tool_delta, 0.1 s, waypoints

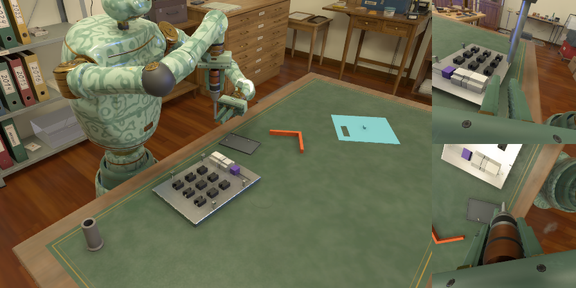R -7 493 1073, 0 100 -1, -100 0 10, 38. L 12 643 1099, -52 20 -83, -85 0 53, 14. Base. Camera 775, 0 57 82, 100 1 0

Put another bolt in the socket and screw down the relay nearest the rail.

R516504490500500491490 L493489519496489504494 B500500500
